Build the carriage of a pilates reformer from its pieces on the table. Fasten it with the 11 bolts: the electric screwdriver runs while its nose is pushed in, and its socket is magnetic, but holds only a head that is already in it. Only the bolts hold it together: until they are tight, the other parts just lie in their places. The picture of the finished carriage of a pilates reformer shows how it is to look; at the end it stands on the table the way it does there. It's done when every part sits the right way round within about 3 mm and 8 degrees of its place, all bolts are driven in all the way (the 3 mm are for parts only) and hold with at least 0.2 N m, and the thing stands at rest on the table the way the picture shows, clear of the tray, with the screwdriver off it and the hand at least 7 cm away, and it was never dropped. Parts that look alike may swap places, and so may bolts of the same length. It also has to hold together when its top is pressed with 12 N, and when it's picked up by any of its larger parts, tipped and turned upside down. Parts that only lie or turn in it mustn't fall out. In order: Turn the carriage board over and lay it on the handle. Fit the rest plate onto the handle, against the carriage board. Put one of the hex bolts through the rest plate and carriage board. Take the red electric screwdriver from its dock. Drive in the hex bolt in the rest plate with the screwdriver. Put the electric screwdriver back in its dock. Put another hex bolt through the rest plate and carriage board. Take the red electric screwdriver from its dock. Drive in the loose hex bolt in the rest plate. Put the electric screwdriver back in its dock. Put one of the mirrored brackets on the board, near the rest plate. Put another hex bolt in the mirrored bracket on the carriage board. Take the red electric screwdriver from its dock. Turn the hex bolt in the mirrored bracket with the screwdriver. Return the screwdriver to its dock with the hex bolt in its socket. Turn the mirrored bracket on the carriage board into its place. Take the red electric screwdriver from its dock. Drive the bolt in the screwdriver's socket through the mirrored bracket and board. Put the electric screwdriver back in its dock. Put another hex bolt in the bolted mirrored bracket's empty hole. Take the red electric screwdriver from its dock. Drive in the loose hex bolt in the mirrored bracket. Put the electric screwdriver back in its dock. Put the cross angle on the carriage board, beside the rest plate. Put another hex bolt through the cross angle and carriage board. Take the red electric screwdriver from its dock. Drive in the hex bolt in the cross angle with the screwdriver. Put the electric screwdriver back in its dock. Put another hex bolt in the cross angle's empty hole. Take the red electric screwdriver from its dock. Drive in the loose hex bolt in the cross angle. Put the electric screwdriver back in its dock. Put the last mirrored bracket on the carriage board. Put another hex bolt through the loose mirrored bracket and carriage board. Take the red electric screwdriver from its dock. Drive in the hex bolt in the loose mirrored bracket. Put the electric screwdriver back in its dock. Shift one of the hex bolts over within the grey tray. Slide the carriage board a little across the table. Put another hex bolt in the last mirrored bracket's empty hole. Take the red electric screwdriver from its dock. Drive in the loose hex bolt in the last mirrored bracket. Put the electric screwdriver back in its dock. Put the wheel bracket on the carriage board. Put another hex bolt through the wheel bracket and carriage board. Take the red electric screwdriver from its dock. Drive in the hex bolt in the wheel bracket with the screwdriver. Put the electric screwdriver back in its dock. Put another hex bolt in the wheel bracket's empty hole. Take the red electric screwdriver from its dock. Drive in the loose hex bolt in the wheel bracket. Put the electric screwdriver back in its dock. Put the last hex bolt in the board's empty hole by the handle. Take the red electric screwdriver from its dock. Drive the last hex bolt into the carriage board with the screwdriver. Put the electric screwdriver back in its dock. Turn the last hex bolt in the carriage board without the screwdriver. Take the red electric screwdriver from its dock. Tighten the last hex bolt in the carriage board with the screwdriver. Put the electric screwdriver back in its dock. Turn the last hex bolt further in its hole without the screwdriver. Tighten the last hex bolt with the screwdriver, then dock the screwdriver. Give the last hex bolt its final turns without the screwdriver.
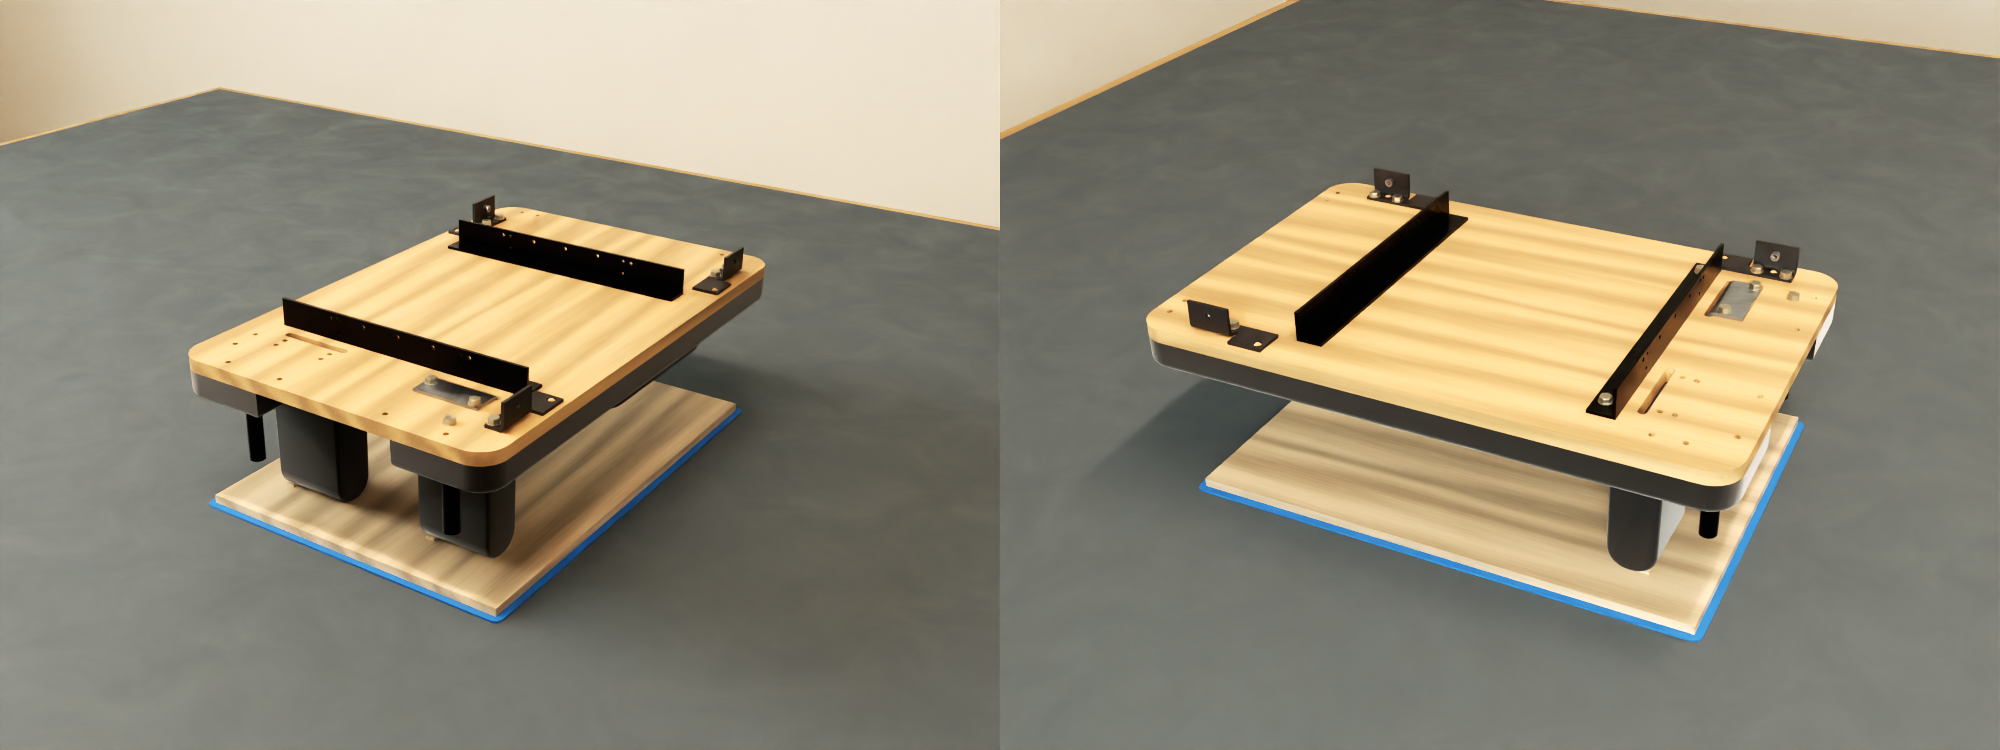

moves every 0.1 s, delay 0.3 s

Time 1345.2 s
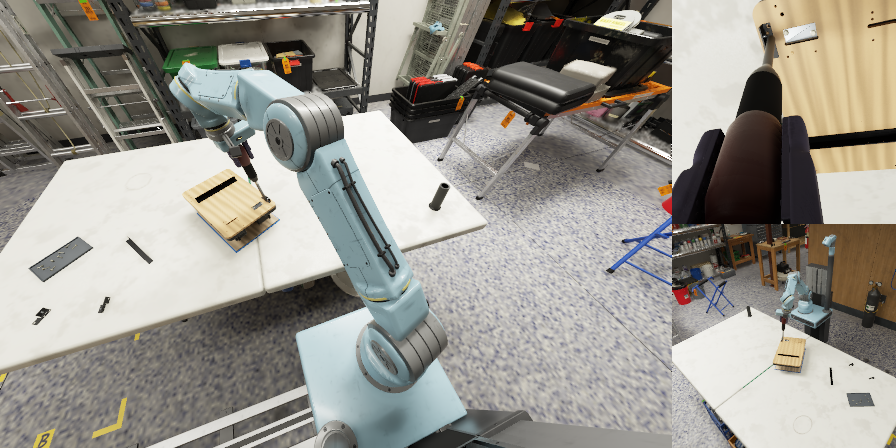C552 R433599385511599505432512427034e490544330

hold
hold
hold
R499501500
R499501499
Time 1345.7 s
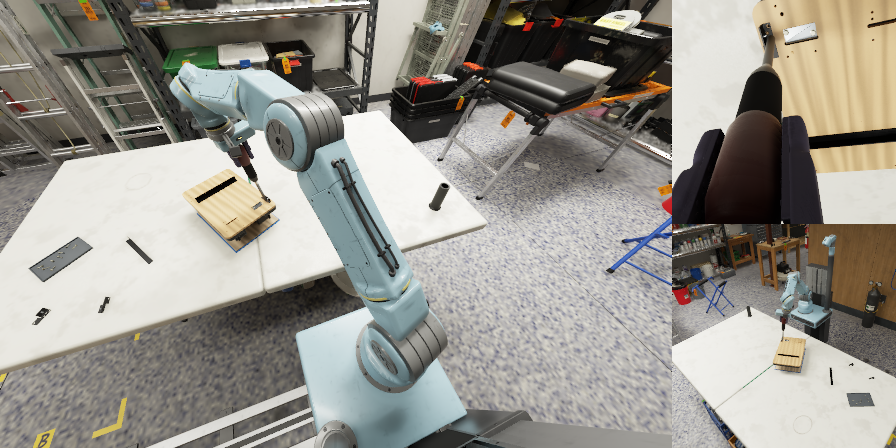C552 R433599385511599505432511427034e490544330

hold
hold
hold
hold
hold
